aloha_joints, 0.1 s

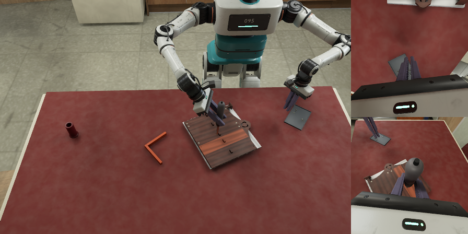R joints 101 39 -106 63 -43 63 119, 628 -165 202, 17 63 -76, 96 -27 -1, 31. L joints 74 49 -75 106 -99 88 2, 469 200 91, 8 -10 -99, -81 -59 0, 8. Torso joints 309. Base. Camera 1405 -359 1235, -61 -1 -79, 0 100 -2
[1.300, 0.851, -1.307, 1.847, -1.731, 1.542, 0.027, 0.06, 1.762, 0.687, -1.846, 1.107, -0.757, 1.096, 2.068, 0.24, 0.309, 0.000, 0.000, 0.000]

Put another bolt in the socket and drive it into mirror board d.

[1.313, 0.818, -1.320, 1.819, -1.739, 1.628, 0.287, 0.07, 1.762, 0.716, -1.861, 1.048, -0.775, 1.076, 2.110, 0.00, 0.309, 0.000, 0.000, 0.000]
